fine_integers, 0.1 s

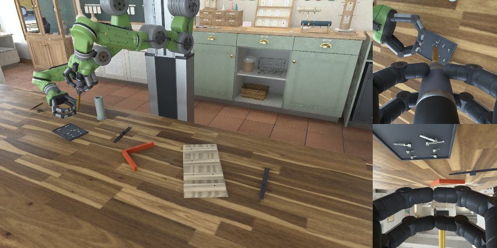R 517 -167 87, 23 85 -48, -97 26 0, 0, tips 18 -7 129, 18 6 128, -18 7 129, -18 -7 129. L 536 -58 237, -11 -45 -89, -18 89 -42, 12, tips 18 15 129, 18 -13 129, -18 -12 130, -18 13 130. Base. Camera 1277 778 589, -80 -39 -46, -43 90 -1
51742,-16750,8738,-13210,17180,7856,0,1842,-728,12897,1842,555,12842,-1842,688,12920,-1842,-717,12918,53563,-5756,23712,2244,-29107,6736,1233,1828,1530,12926,1842,-1303,12947,-1842,-1216,12979,-1842,1323,12974,0,0,0

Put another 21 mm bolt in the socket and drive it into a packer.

51721,-16753,8749,-13212,17176,7859,0,1842,-570,12784,1842,379,12792,-1842,309,12719,-1842,-368,12756,53902,-8646,24330,2398,-29090,6762,0,1824,959,12559,2142,-519,12458,-1542,-420,12484,-1542,346,12391,11,2,0
